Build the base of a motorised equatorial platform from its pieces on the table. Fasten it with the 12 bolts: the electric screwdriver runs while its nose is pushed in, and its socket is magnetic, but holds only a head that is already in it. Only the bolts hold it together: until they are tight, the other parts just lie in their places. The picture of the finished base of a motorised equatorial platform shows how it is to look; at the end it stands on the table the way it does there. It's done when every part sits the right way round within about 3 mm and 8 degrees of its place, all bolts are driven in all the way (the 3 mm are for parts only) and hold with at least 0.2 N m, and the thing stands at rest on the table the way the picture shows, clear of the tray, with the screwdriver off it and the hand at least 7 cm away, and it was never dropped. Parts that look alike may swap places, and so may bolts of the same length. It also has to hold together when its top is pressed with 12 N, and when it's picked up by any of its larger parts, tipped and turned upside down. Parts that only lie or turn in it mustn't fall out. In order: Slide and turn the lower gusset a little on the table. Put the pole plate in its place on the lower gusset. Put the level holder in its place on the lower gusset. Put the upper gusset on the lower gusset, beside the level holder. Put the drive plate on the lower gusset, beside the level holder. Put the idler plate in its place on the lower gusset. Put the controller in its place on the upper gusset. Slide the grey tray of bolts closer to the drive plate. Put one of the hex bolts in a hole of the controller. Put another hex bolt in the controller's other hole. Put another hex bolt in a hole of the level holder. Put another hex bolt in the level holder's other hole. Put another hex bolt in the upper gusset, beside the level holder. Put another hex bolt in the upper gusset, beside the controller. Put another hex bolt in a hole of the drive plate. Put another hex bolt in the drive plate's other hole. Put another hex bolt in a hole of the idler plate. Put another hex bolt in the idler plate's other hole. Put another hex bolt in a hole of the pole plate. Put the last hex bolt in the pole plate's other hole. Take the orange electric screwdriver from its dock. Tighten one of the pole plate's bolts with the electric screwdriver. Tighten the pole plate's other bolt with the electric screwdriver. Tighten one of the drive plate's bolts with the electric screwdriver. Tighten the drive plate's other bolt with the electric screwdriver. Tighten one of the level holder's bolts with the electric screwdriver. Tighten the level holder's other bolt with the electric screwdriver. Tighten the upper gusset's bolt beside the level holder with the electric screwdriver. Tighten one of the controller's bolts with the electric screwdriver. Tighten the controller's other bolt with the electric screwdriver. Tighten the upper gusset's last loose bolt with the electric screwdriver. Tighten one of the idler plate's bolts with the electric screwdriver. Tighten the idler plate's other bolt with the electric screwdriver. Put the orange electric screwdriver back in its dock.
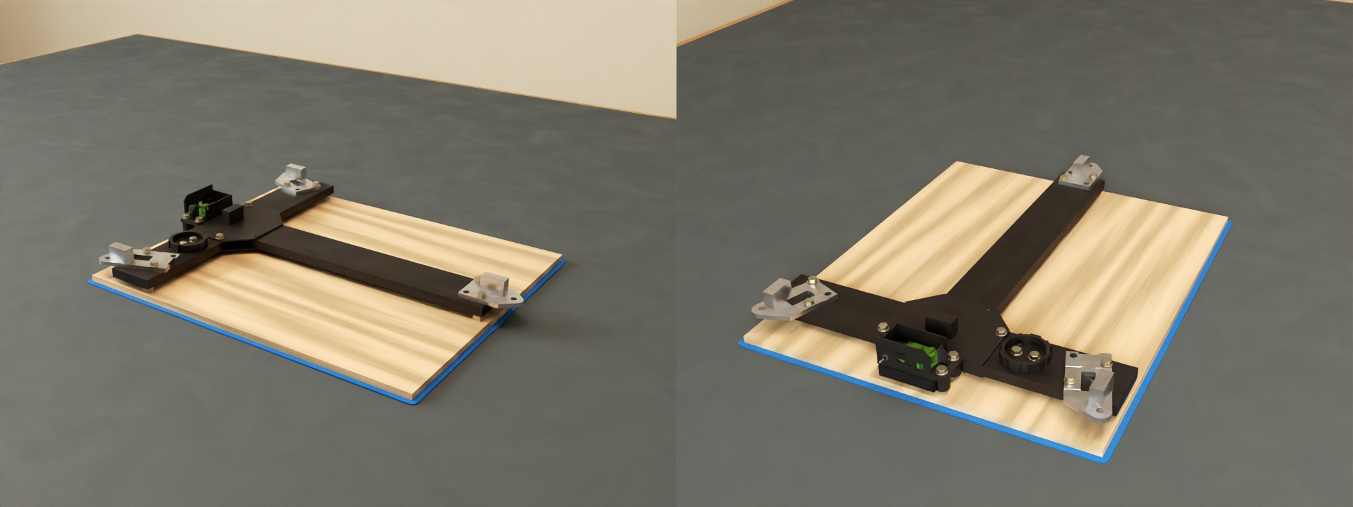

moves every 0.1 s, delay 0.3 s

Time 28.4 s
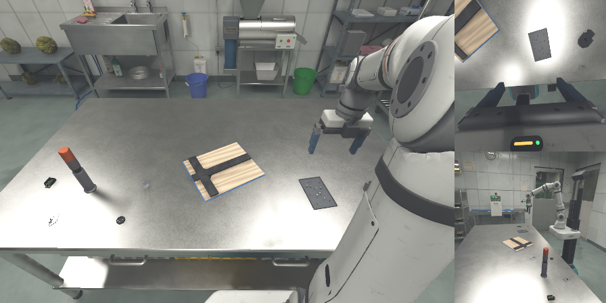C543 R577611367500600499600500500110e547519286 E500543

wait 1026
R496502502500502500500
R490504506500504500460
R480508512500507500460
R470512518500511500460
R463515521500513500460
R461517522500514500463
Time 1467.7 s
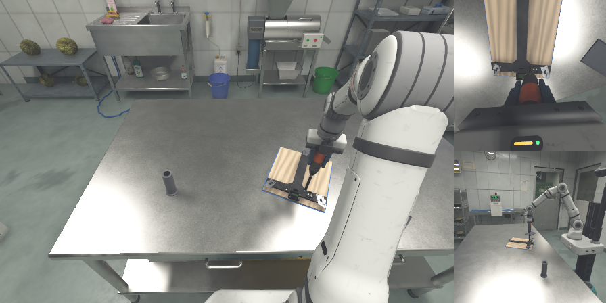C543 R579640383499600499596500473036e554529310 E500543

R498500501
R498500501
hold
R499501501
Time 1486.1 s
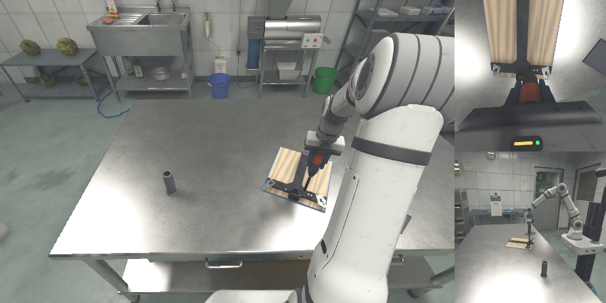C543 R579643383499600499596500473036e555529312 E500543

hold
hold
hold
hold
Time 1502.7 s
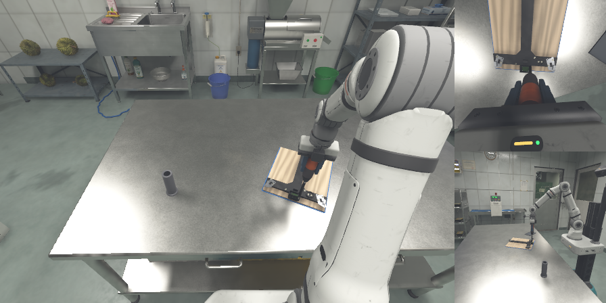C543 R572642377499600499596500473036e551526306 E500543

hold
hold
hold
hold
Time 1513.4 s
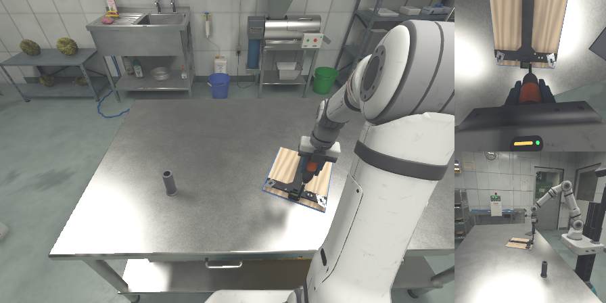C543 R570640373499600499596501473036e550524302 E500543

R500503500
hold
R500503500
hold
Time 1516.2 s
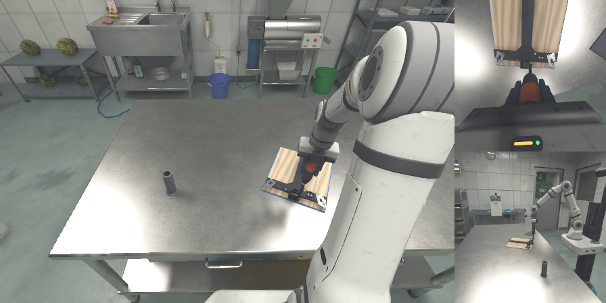C543 R570641374499600499596500473036e550525303 E500543

hold
hold
hold
hold
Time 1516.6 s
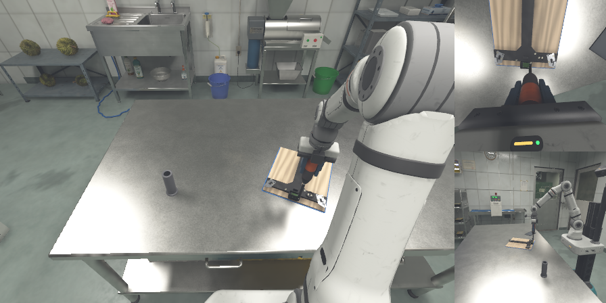C543 R570641374499600499596500473036e550525303 E500543

hold
hold
hold
hold
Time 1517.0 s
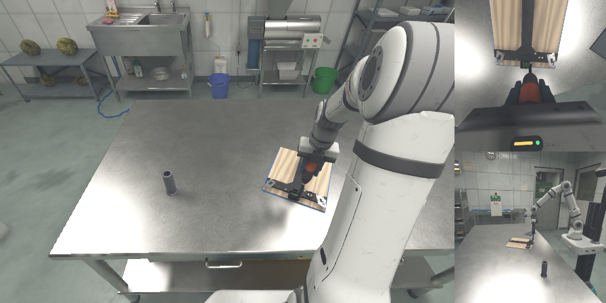C543 R570641374499600499596501473036e550525303 E500543

hold
hold
hold
hold
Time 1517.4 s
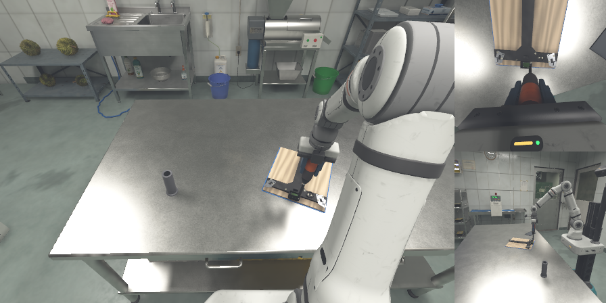C543 R570641374499600499596501473036e550525303 E500543

hold
R500502500
hold
hold
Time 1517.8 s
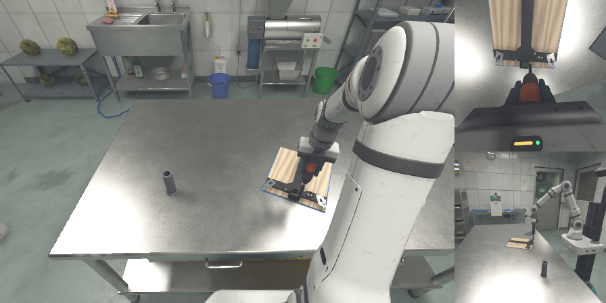C543 R570641373500600498596500473036e550525303 E500543

hold
hold
R500502501
hold
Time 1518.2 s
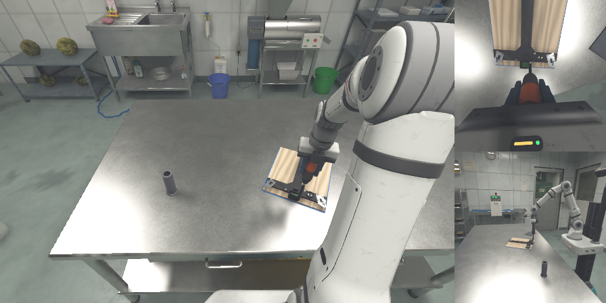C543 R570641373500600498596500473036e550525303 E500543

hold
R499502501
R499502500
hold
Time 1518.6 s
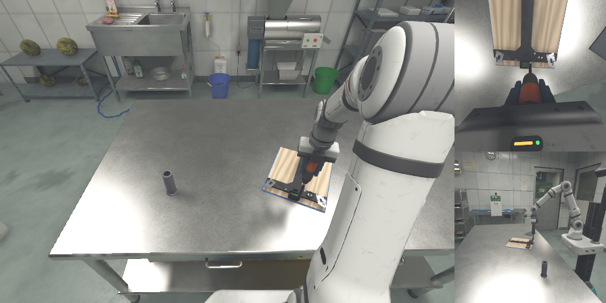C543 R570641374500600498596500473036e550525304 E500543

R499502499
hold
R500502500
hold
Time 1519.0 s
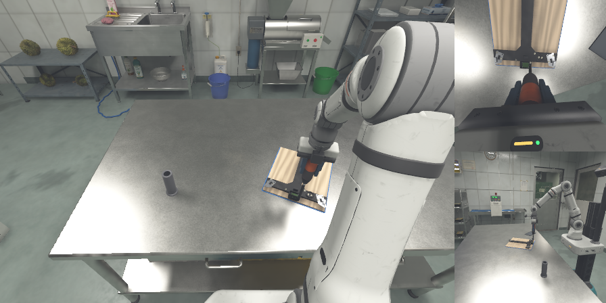C543 R570641373500600498596500473036e550525303 E500543

hold
hold
hold
hold
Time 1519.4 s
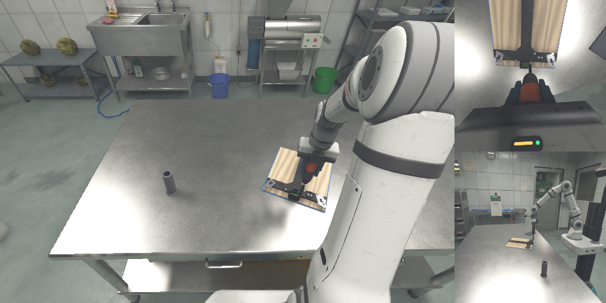C543 R570641373500600498596500473036e550525303 E500543

hold
hold
hold
hold
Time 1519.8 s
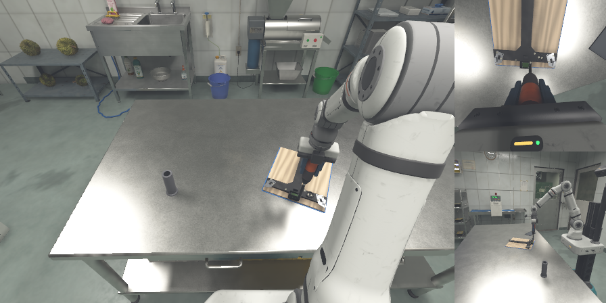C543 R570641373500600499596500473036e550525303 E500543

hold
hold
hold
hold
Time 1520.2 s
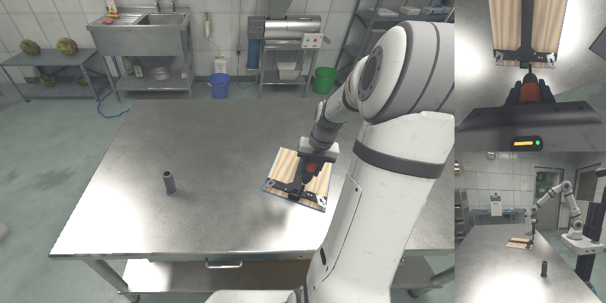C543 R570641373500600499596500473036e550525303 E500543

hold
R500503500
hold
R500503501
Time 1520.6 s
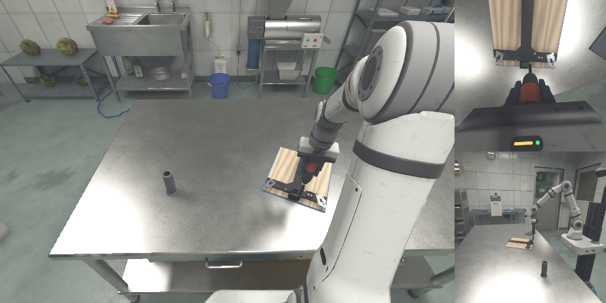C543 R570641373500600499596500473036e550525303 E500543

hold
R500503500
hold
R500503500
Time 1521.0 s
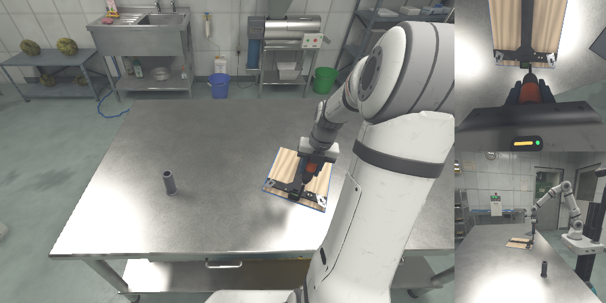C543 R570641374500600498596500473036e550525304 E500543

hold
hold
R500503500
hold
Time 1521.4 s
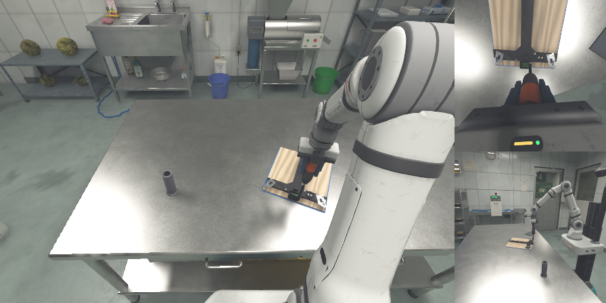C543 R570641373499600498596500473036e550525304 E500543

hold
R500503500
hold
hold
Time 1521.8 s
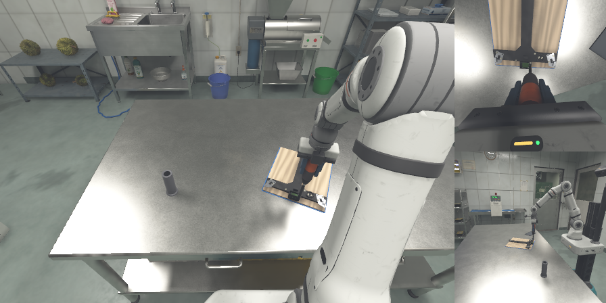C543 R570641373499600498596500473036e550525304 E500543

hold
R500503500
hold
hold
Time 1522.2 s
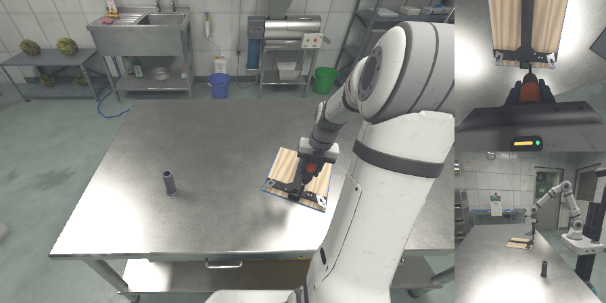C543 R570642373499600499596500473036e550525304 E500543

R500503501
hold
R500503500
R500503500
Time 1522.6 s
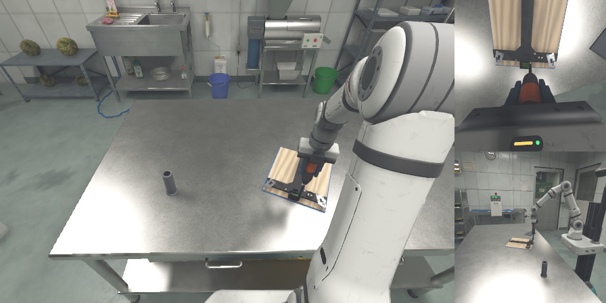C543 R570642373499600498596500473036e550525304 E500543

hold
hold
hold
hold
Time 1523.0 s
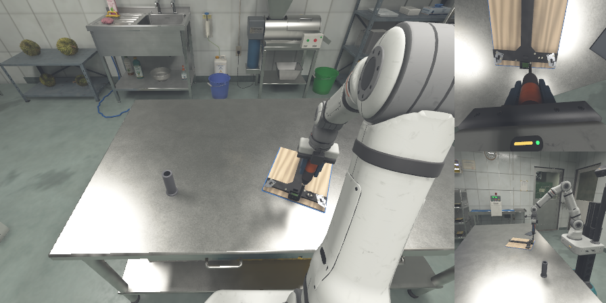C543 R570642373499600498596500473036e550525304 E500543

hold
hold
R500503500
hold
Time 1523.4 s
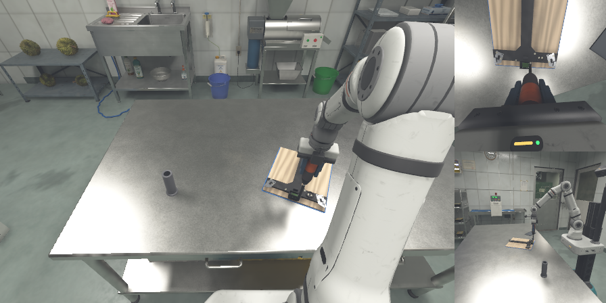C543 R570642373499600498596500473036e550525304 E500543

hold
hold
R500503500
hold
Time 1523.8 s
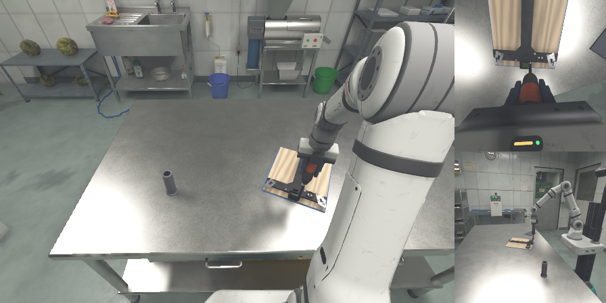C543 R570642373499600498596500473036e550525304 E500543

hold
hold
R500503501
hold
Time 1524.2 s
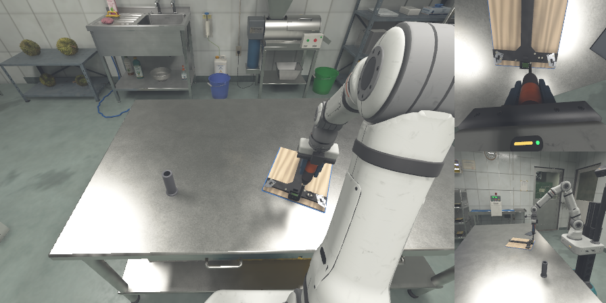C543 R570642373499600499596500473036e550525304 E500543

R500503500
hold
R500503500
hold
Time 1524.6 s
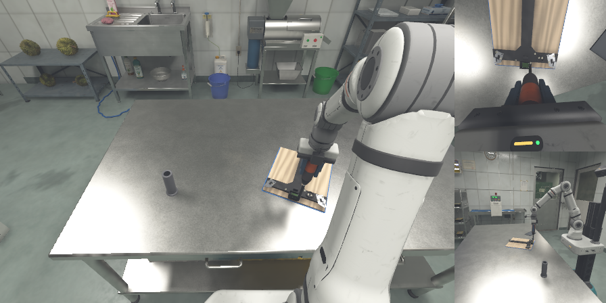C543 R570642373499600498596500474036e550525304 E500543

hold
hold
hold
hold
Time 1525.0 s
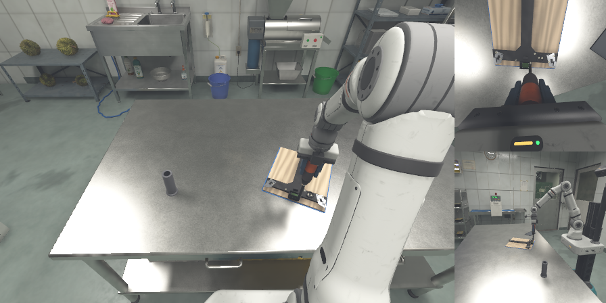C543 R570642373499600498596500473036e550525304 E500543

hold
hold
hold
hold
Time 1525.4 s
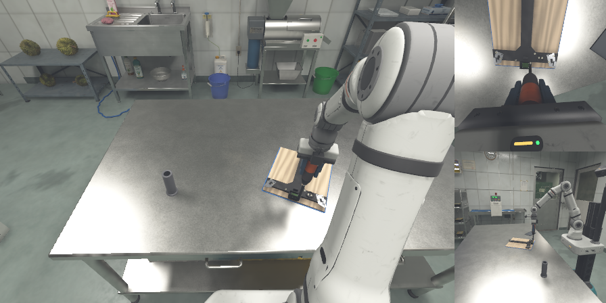C543 R570642373499600498596500473036e550525304 E500543

hold
hold
hold
hold
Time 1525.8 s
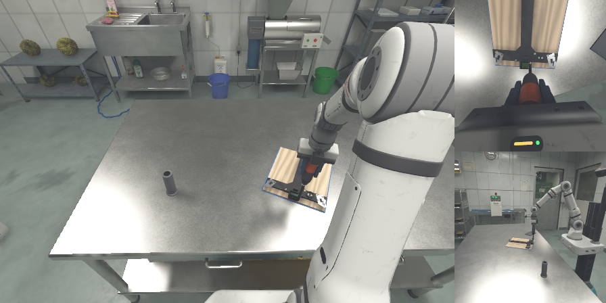C543 R570642373499600498596500473036e550525304 E500543

hold
hold
hold
hold
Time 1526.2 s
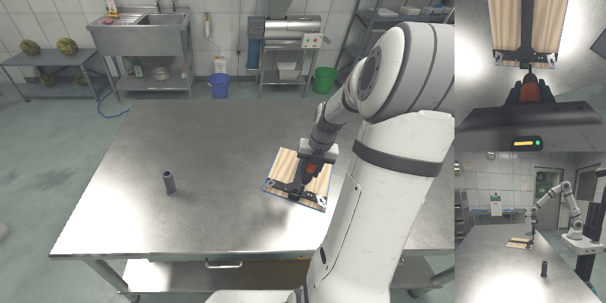C543 R570642373499600498596500473036e550525304 E500543

hold
hold
hold
hold
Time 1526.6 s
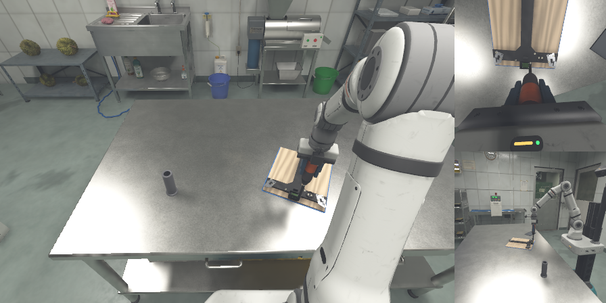C543 R570642373499600498596500473036e550525304 E500543

hold
hold
hold
hold
